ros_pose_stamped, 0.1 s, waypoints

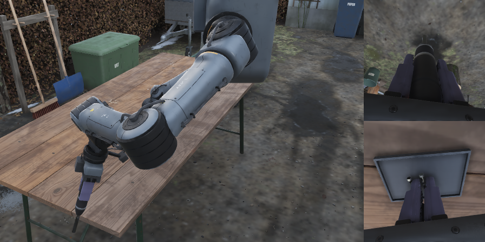R 349 -466 18, 20 -4 -98, 20 98 0, 8. L 455 270 296, 33 9 -94, -26 96 0, 33. Base. Camera 178 1063 975, -2 -88 -48, -100 2 0
right_pose: {position: {x: 0.3486, y: -0.4665, z: 0.0176}, orientation: {x: 0.101, y: 0.989, z: -0.009, w: 0.104}}
right_gripper: {position: 0.0083}
left_pose: {position: {x: 0.4549, y: 0.2698, z: 0.2955}, orientation: {x: -0.131, y: 0.976, z: 0.022, w: 0.172}}
left_gripper: {position: 0.0332}
base: {forward: 0.0000, left: 0.0000, turn_left: 0.000}

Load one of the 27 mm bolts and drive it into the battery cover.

right_pose: {position: {x: 0.3496, y: -0.4663, z: 0.0148}, orientation: {x: 0.102, y: 0.989, z: -0.010, w: 0.105}}
right_gripper: {position: 0.0054}
left_pose: {position: {x: 0.4550, y: 0.2704, z: 0.2968}, orientation: {x: -0.131, y: 0.976, z: 0.022, w: 0.173}}
left_gripper: {position: 0.0003}
base: {forward: 0.0004, left: 0.0003, turn_left: 0.000}
